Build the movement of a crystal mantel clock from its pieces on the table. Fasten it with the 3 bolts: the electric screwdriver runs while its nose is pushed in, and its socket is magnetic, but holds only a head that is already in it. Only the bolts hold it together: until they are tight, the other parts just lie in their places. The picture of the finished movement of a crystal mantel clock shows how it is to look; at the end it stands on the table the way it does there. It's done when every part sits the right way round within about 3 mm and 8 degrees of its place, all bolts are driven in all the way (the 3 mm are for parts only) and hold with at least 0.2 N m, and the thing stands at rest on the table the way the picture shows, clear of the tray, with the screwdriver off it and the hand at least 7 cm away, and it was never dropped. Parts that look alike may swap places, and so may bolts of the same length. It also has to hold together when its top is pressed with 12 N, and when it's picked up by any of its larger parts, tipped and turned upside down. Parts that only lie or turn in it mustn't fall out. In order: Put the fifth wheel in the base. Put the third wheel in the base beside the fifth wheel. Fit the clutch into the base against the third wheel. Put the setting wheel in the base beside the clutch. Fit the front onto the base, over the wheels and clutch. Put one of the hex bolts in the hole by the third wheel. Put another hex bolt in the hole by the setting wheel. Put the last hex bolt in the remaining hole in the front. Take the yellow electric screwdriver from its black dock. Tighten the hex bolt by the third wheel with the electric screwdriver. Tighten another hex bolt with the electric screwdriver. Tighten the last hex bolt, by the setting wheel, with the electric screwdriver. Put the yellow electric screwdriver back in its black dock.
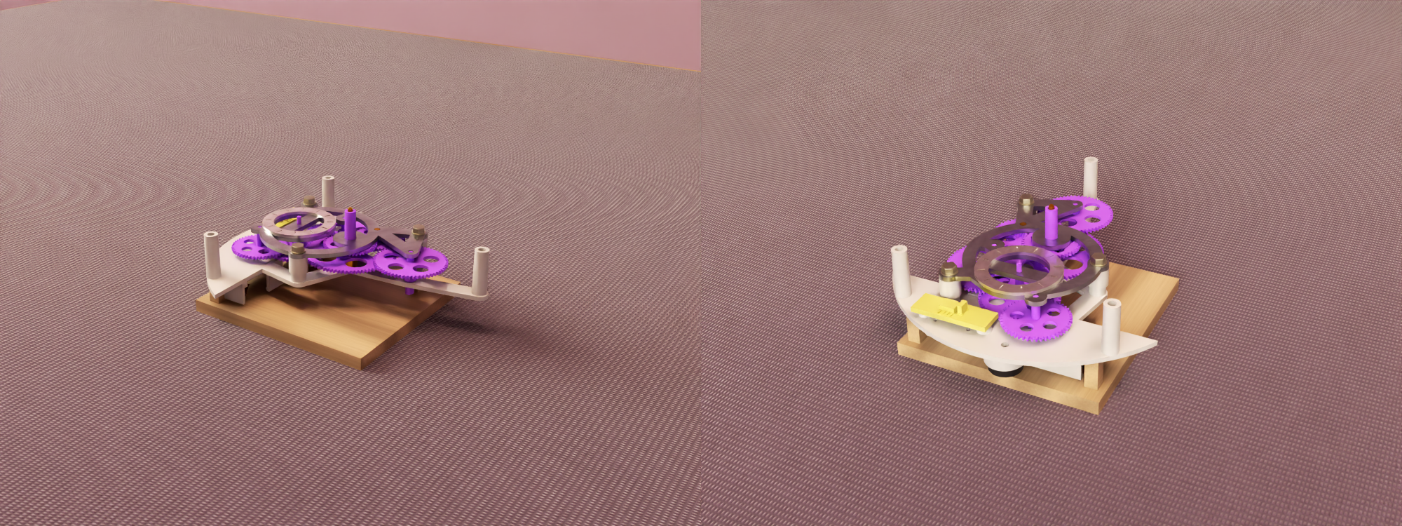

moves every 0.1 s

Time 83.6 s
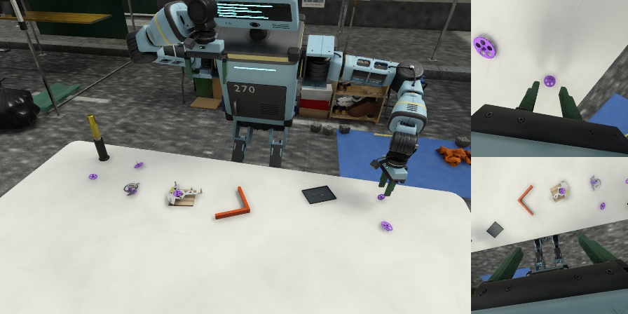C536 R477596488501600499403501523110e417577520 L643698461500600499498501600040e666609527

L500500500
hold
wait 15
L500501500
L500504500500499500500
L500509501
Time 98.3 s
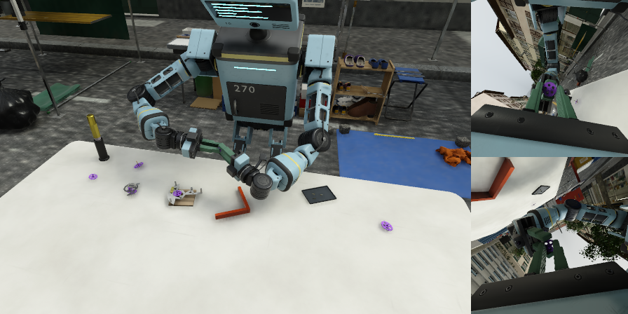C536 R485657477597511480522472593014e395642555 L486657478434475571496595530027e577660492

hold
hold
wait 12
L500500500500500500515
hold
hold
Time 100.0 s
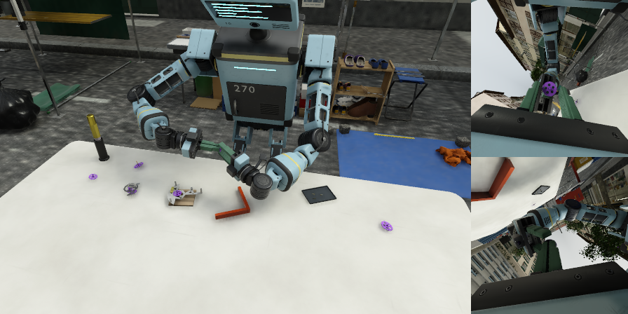C536 R485657477597511480522472593002e395642555 L486657478434475571496595530042e577660492

hold
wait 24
R497500500 L502501498
R493500500500500501500 L505502495
R488504499502501505500 L508503491
R483508498504501510500 L511504488
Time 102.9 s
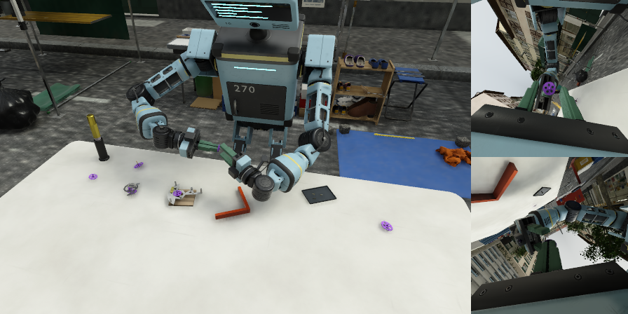C536 R482658477597514480524472593002e394640555 L488657476434475571496595530042e577659491

R479514495506501516500 L512505487500500499500
R477520491509501522500 L512506487498500498500
R475522489510501525500 L511506490493500493500
R473522488509502526500 L509505493487500488500
R472522489509503527500e500472482 L508506496483500484500
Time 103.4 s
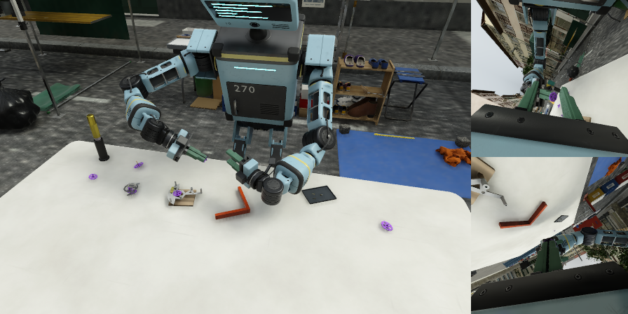C536 R471666473585549482536469588002e391628550 L493660470433485572503597523042e581655487

R471522489509503527500 L506507498480500482500
R471520489509503527500 L507508498479500481500
R471520489509504527500 L507508497478500480500
R471519489508504527500 L508507496478500480500
R471518489507504527500 L508506496479500480500
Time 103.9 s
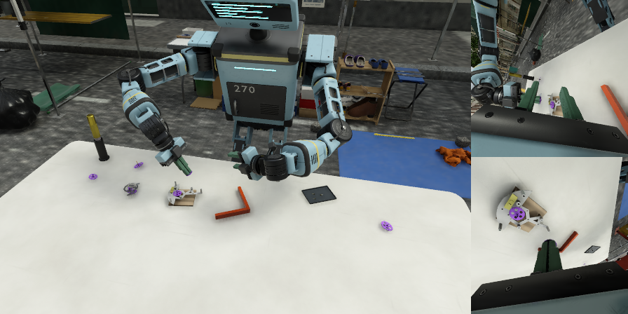C536 R454679466545589491557480580002e394616539 L498665469438542566541589481042e591644480

R471518489507505527500 L509506495479500480500
R471518489506505526500 L510506495479501480500
R476518492505504522500 L510505494479500480500e502470489
R482519494504502517500 L510504494478500480500
R490519497503501510500e512501487 L510503494478500480500
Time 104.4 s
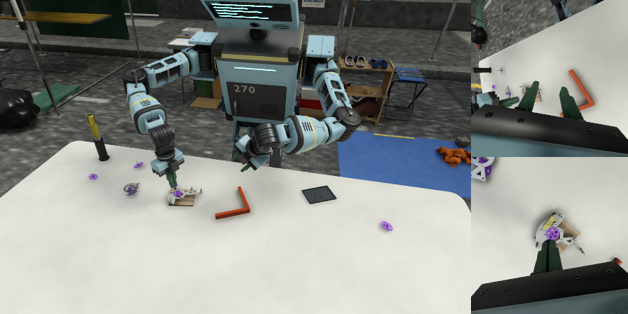C536 R440689461503600499567499574002e403613527 L503668466463584540569553451042e593629474

R497518499501501504500 L510503494479500480500
R500513499 L510502494480500481500
R500508500 L510501495481500482500
L508500496484500485500
L506500497489500490500
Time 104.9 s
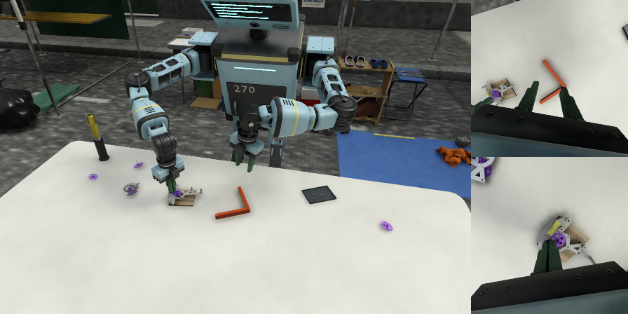C536 R439695461499600500568501573002e405615525 L508669463495600505580507440042e587618472

L503500498495501495500
L501500500
hold
hold
hold
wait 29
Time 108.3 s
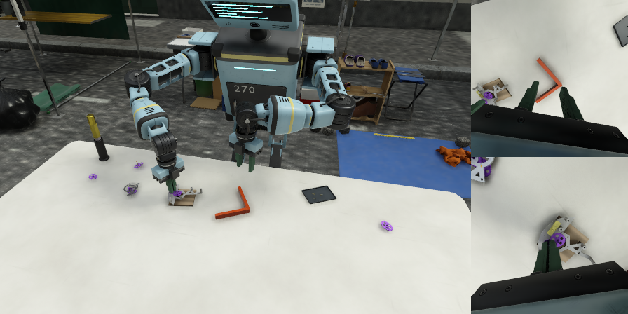C536 R439695461499600500568501573002e405615525 L509669462499600501579501439042e586617471

R500501500501500500500
R500502499503500498500
R499504498505500496500
R499506499506500494500
R501508500505500495500
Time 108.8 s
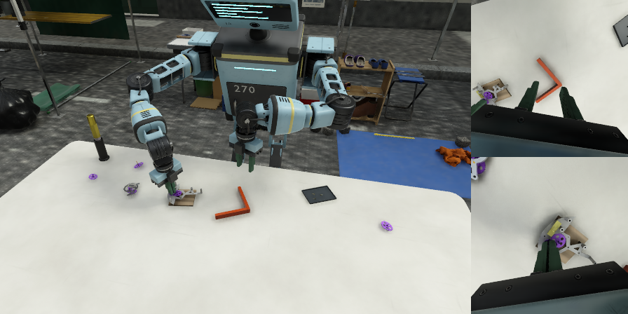C536 R439697460506600508568490573002e407617523 L509669462499600501579501439042e586617471

R501508501
R500506501501500499500
hold
R500502500
R499502499
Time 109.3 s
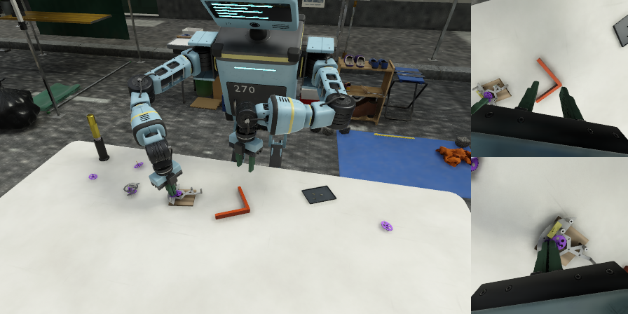C536 R439699460507599509568488573002e408619523 L509669462499600501579501439042e586617471

hold
R499502499
R499502499499500501500
R498502500498500502500
R499502500497500503500
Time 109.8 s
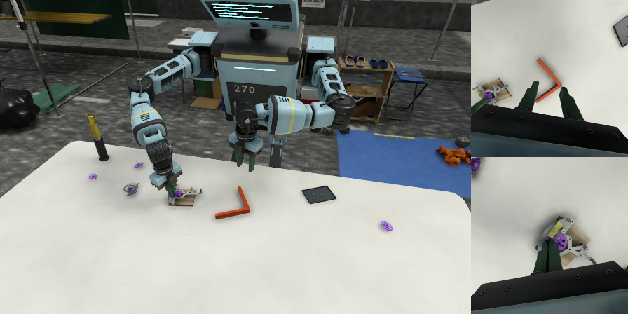C536 R439700460506600508568491573002e408619523 L509669462499600501579501439042e586617471

R500502500497500504500
R501500500496500504500
R501501500496500504500
R500501500497500503500
hold
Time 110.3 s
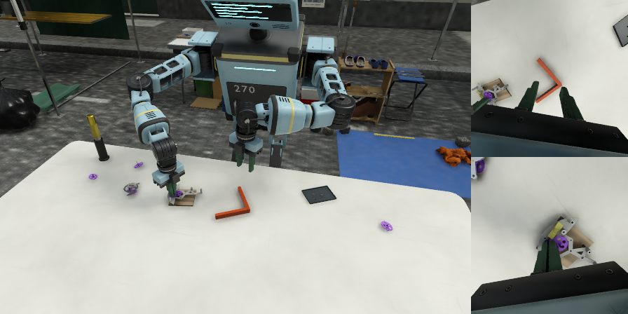C536 R439700460499600501568500573002e407618524 L509669462499600501579501439042e586617471

hold
hold
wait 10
R500501500500500500514
R500501500500500500508
hold
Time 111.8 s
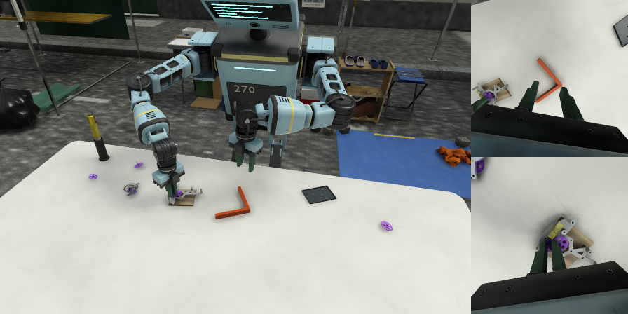C536 R439700460499600501568500573010e407618524 L509669462499600501579501439042e586617471

hold
hold
hold
hold
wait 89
L500501500500500500475
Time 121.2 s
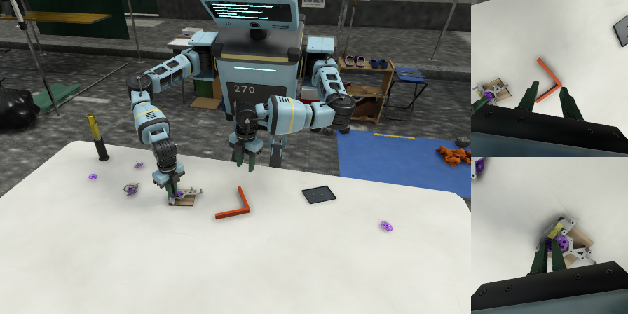C536 R439700460499600501568500573010e407618524 L509669462499600501579501439042e586617471

R500497500 L505502498500501500500
R499494500 L513504496500503500500
R499488500 L525507493500505501500
R499483500 L535509490500508502500e537502503
R494480502 L542509488500510503500
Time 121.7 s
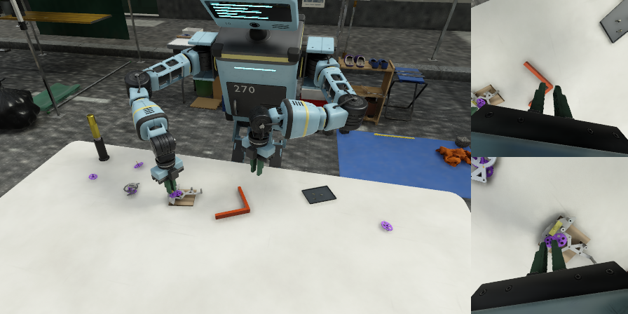C536 R438694460499600501568500573010e405615525 L522673458497600501573502432017e596618472

R485481506 L544508487500510503500
R472486511499500500500 L544509487500510502500
R462490514 L543510488500510502500
R456493515e481492525 L544510489500511502500e540499515
R455493514 L545509488499511502500
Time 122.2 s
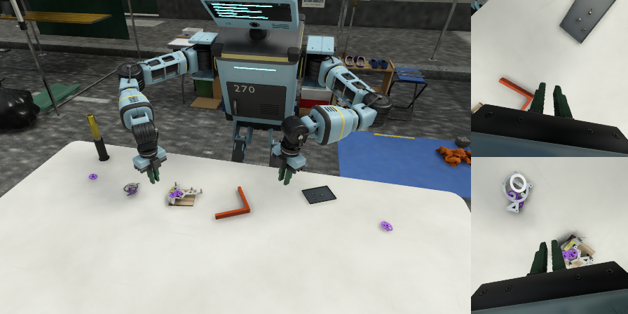C536 R420687467499600500568501573010e396611535 L546678452493600501558505418017e619619478

R454493514 L545508487499510503500
R455495515500500500500 L544509488500510503500
R457494514499500500500 L544508487499510502500
R461494513 L544509487499510502500
R471496509 L544509487499510502500
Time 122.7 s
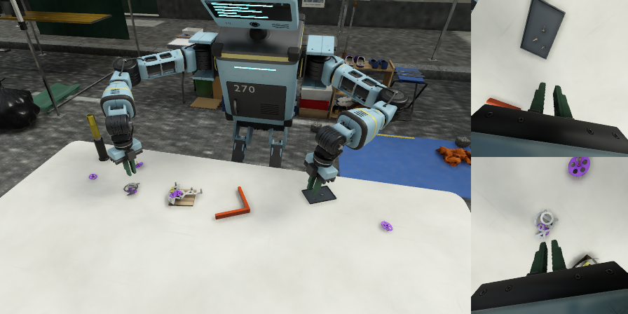C536 R398684474499600499568501573010e389609548 L568682445488599502542507410017e637619489

R483499505 L545509487499510502500e521496517
R493500502 L544510487499510503500
L544510487498510503500
L544510488499510502500
L544509488499511502500
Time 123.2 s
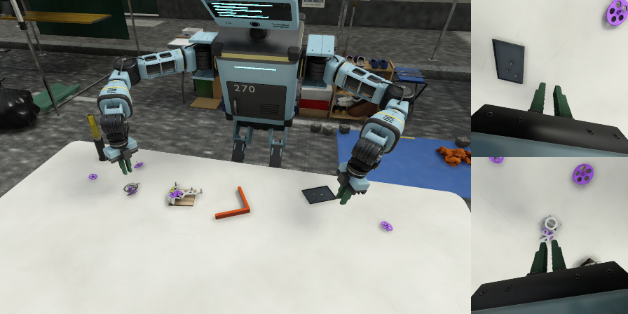C536 R394684475499600499568501573010e388609550 L595688437483599503522506403017e647619498

L543510487498511502500
L543510487498510503500
L543509486498510503500e504499504
L544510487498510502500
L545510487497510502500
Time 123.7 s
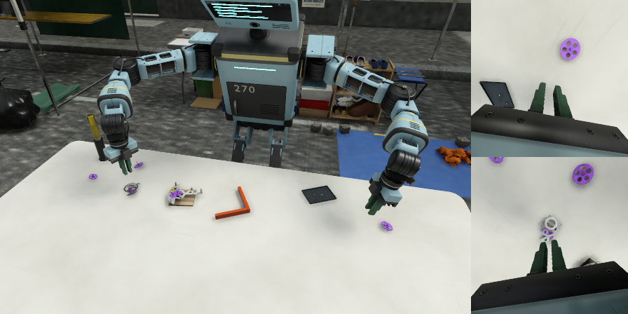C536 R394684475499600499568501573010e388609550 L619693430479598503502503400017e650619501

L544510488497510502500
L539509490498509502500
L531507492499507502500
L520505495499505501500
L510503497
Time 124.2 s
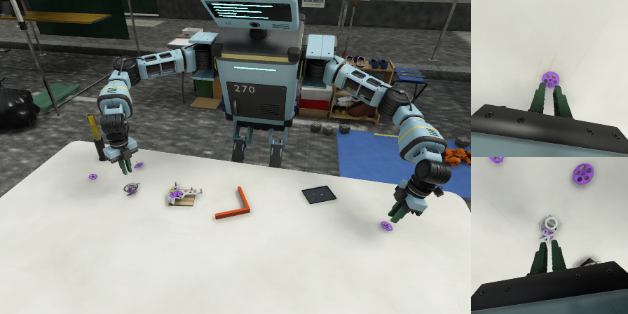C536 R394684475499600499568501573010e388609550 L636697426475597503489501401017e647623498

hold
hold
hold
hold
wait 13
L499502500
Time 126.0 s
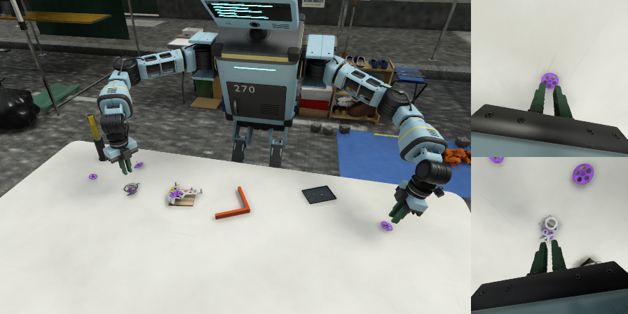C536 R394684475499600499568501573010e388609550 L637698425476597503489500401017e646623498

L498506500
L497510500
L496514500
L496515500
L497512500
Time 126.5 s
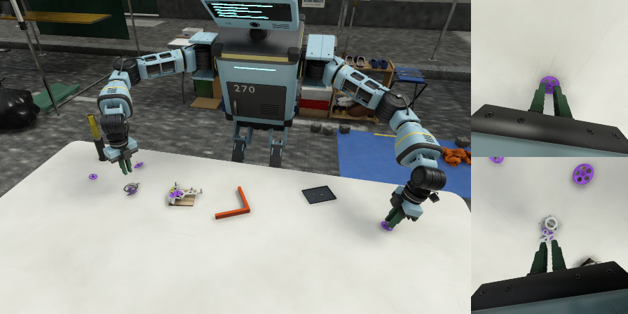C536 R394684475499600499568501573010e388609550 L635704425476597503489500401017e644626497

L498508500
L499505500
L500503500
L500501500
hold
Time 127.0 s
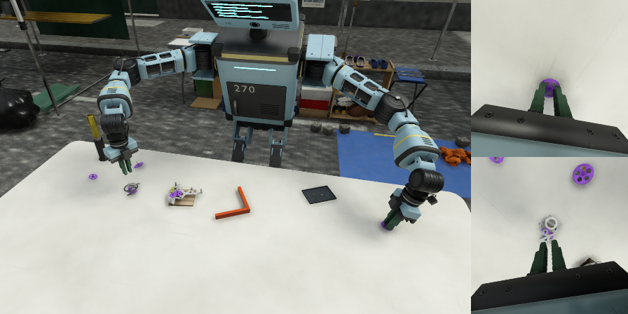C536 R394684475499600499568501573010e388609550 L634706425476597503489500401017e644627497

L500500500500500500483
hold
hold
hold
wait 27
L500499500
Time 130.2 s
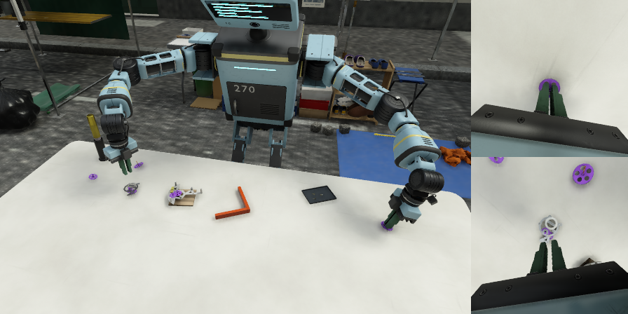C536 R394684475499600499568501573010e388609550 L634706425476597503489500401005e644627497

L500497500
L500492499
L500485500e505489502
L501478501
L501473501
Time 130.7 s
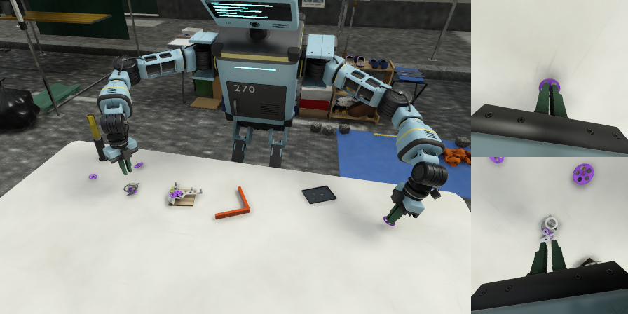C536 R394684475499600499568501573010e388609550 L635698425476597503489500401005e646623498

L500473501
L500478501
L500485500
L499493499
L499498499
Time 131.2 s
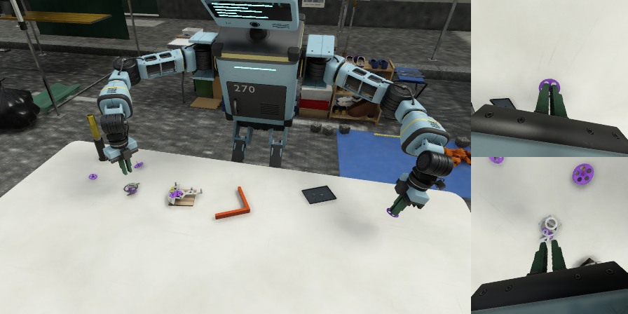C536 R394684475499600499568501573010e388609550 L634690426476597503489500401005e648619499

hold
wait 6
B500498500
B500495500
B500492500
B500489500
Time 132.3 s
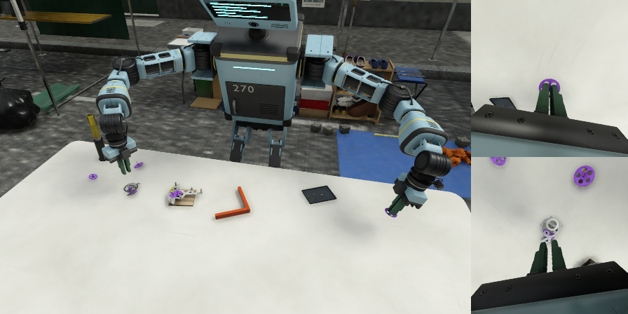C536 R392684476499600499568501573010e386609550 L633690426476597503489500401005e646619500

B500487500
B500485500
B500482500
B500480500
B500478500
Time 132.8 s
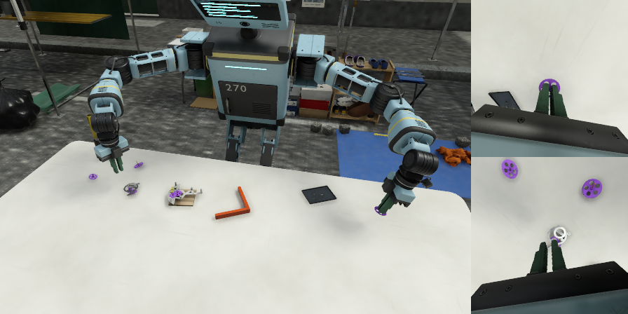C536 R383684478499600499568501573010e377609552 L624690428476597503489500401005e638619502

B499476500
B499474500
B500472500
B500470500
B500468501
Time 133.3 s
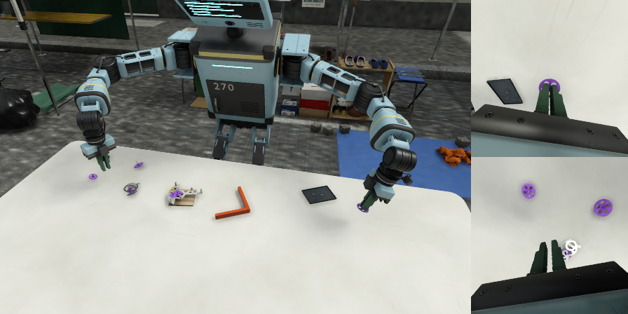C536 R369684481499600499568501573010e363609556 L609690432476597503489500401005e623619505

B500467501
B500466500
B500465500
B500463500
B499462500
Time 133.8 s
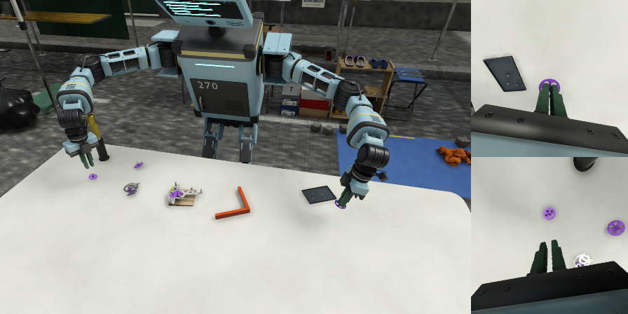C536 R350684485499600499568501573010e344609560 L591690436476597503489500401005e605619510

L500499500 B499462500
B500461500
B500461500
B500461500
B500461500
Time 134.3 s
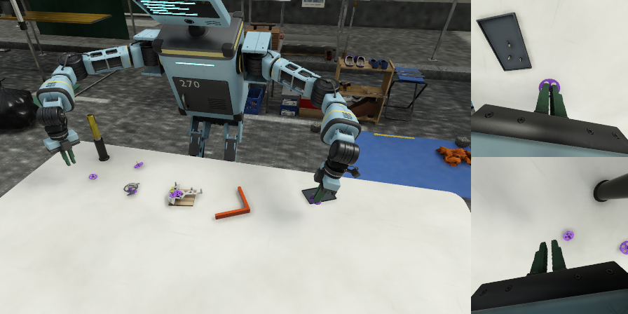C536 R329684490499600499568501573010e323609565 L570689441476597503489500401005e584619515

B499461501
B499461501
B500461500
B500462500
B500463500
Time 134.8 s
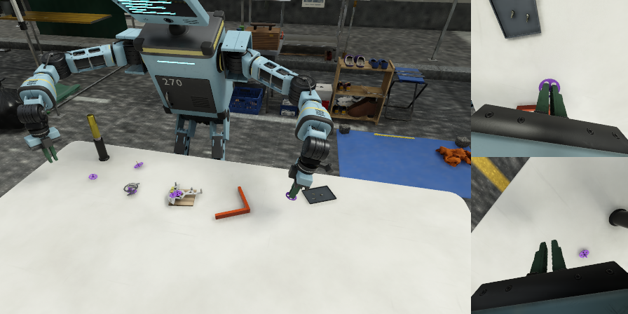C536 R309684495499600499568501574010e302609570 L549689446476597503489500401005e563619520

B500464500
B500465500
B499467500
B499468500
B500470500
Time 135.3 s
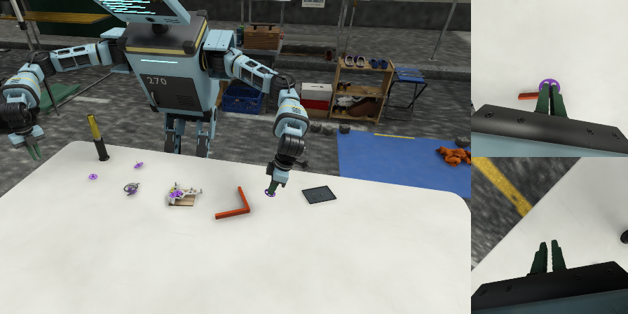C536 R290684500499600499568501574010e284609575 L531689451476597503489500401005e544619525

B500471500
B500473500
B500475500
B500477500
B500479501
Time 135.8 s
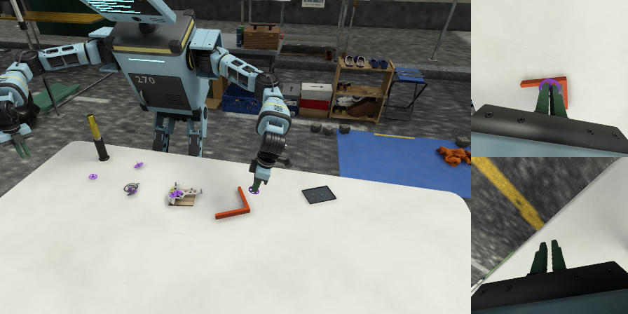C536 R277684503499600499568501574010e270609578 L518689454476597503489500401005e530619528

B500482501
B500484500
B500487499
B500489500
B499491500
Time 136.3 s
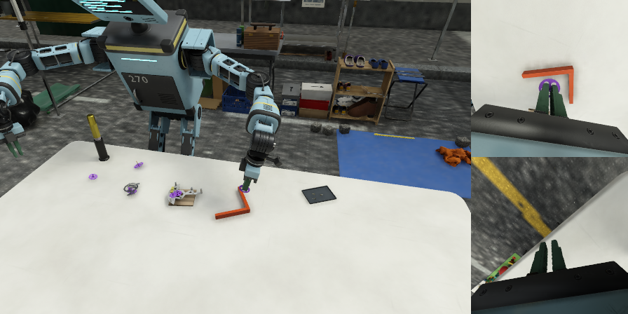C536 R268684505499600499568501574010e262609580 L509689456476597503489500401005e522619530

B499494500
B500497500
hold
hold
hold
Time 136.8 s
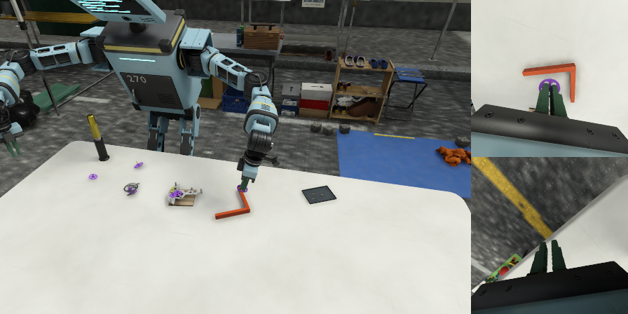C536 R266684505499600499568501574010e260609580 L507690457476597503489500401005e521619531

hold
hold
hold
hold
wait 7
L498500500500498500500
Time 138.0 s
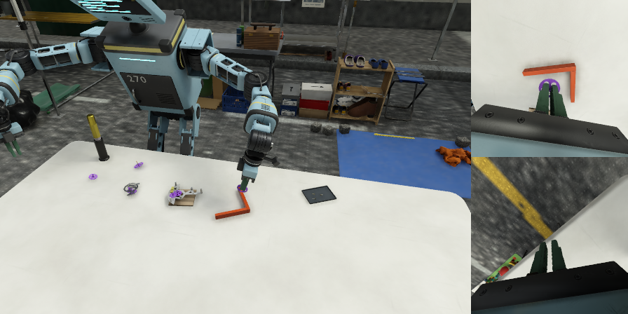C536 R266684505499600499568501574010e260609580 L507689457476597503490500401005e521619531

L493500501501494499500
L486500503503488498500
L477500505504481497500
L471500506505476497500
L468500506505474497500
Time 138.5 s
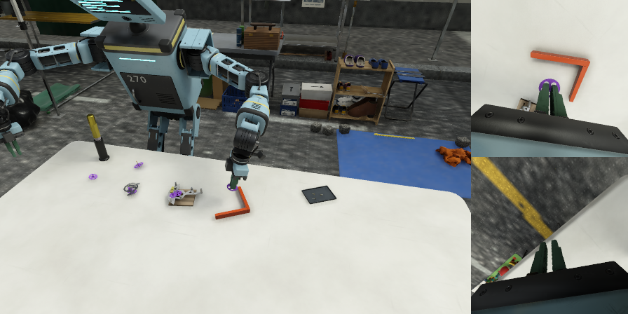C536 R266684506499600499568501574010e260609580 L496689459480598502522507403005e522619532

L467500505505472496500
L466500505505471496500
L466500506504472496500
L466500506504472496500e494498493
L465500506504471497500
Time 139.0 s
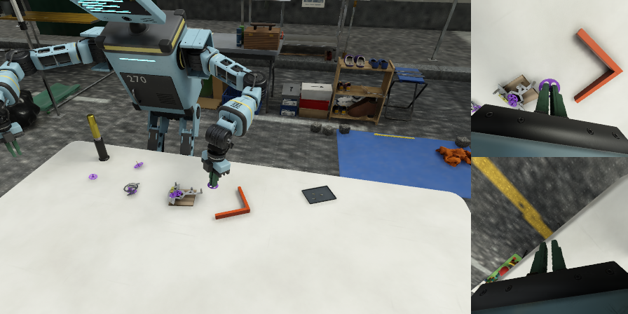C536 R266684505499600499568501574010e260609580 L479689462486599501565510425005e520619529

L466499507503471497500
L466500507503471496500
L466500506503471497500
L466500505502471497500
L467500505501471497500e483501486
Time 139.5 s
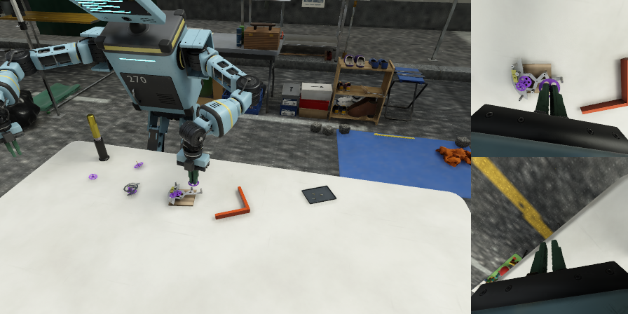C536 R266684505499600499568501574010e260609580 L458689466493600500597506476005e513620523

L468502504501473497500
L471503504501475497500
L477508505501479497500
L485512503500487499500
L493514502500494500500
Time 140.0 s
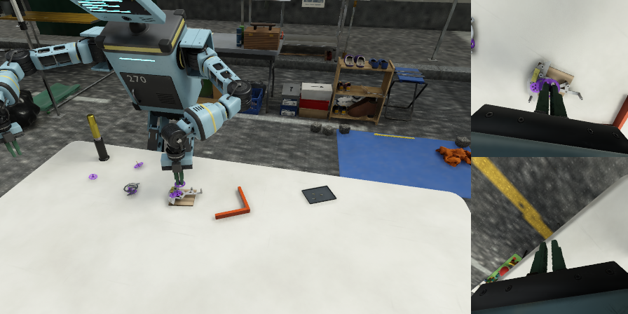C536 R266684506499600499568501574010e260609580 L445693468498600499599502513005e504623517

L498512501500497500500
L500509500
hold
hold
hold
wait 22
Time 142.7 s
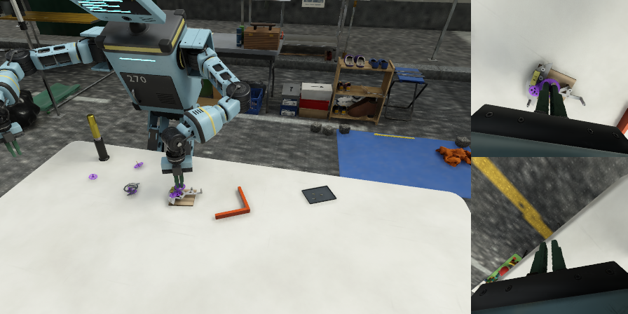C536 R266684506499600499568501574010e260609580 L445696468498600499599502514005e503625517

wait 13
L500501501499500500500
L502502502497500501500
L504503502496500502500
L503505501495500504500
L500507500494499505500
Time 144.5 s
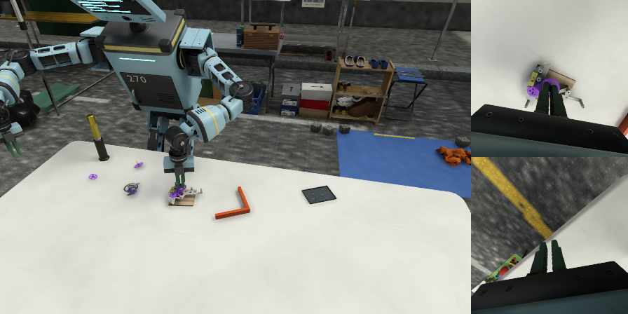C536 R266684506499600499568501574010e260609580 L446698469495600494599506514005e507625520

L500508500
L500507500499500501500
L500505500
L500503500
L501502501
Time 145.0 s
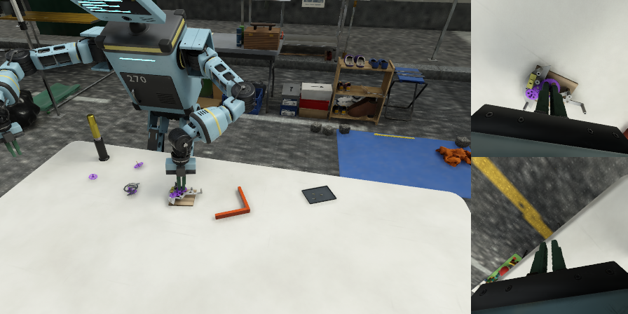C536 R266684506499600499568501574010e260609580 L446701469492599490599509514005e508626521

hold
L501503502
L501503502502500499500
L501503501504500497500
L500501499505500496500
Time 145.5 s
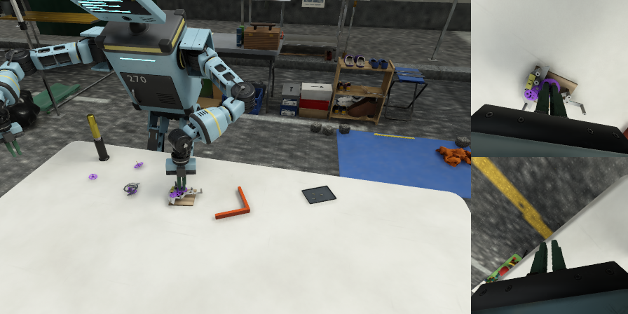C536 R266684506499600499568501574010e260609580 L446701469494600493599507515005e507627521

L500502499505500495500
L500502499504500496500
L500502500503500498500e494497495
L501502500501500499500
hold
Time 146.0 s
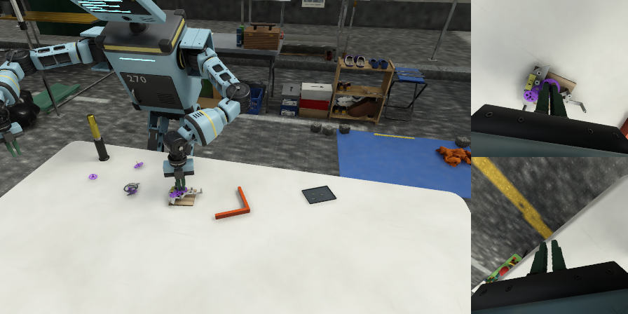C536 R266684506499600499568501574010e260609580 L446701469499600499599501515005e503626518

hold
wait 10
L500502500500500500515
L500502500500500500507
hold
hold
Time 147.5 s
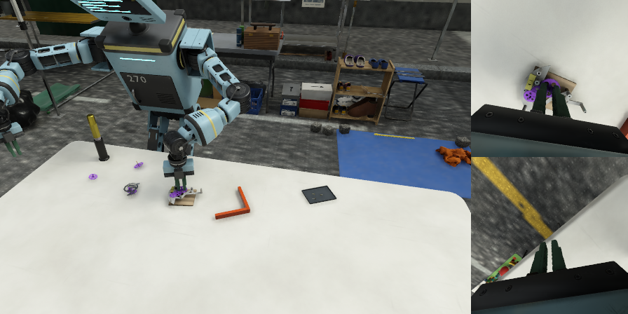C536 R266684506499600499568501574010e260609580 L446701469499600499599501515012e503626518

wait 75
L501500500
L500497500
L500490500
L499483501
L497481503500502499505
